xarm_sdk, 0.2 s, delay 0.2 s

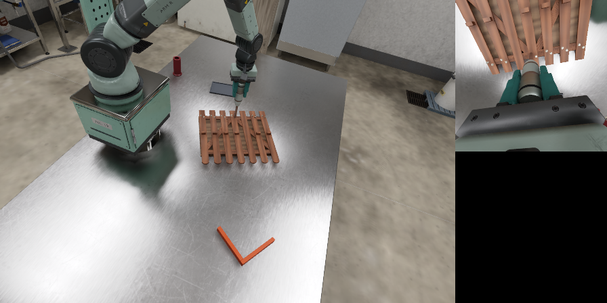R 326 285 155, 0 1 -100, -89 -46 -1, 33. Camera 527 -560 773, -16 64 -75, 92 37 12
arm.set_servo_cartesian([326.1, 285.3, 155.1, -179.6, 0.6, -62.4])
arm.set_gripper_position(302)

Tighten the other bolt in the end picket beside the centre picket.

arm.set_servo_cartesian([326.8, 283.0, 156.3, -179.9, 1.7, -62.4])
arm.set_gripper_position(212)
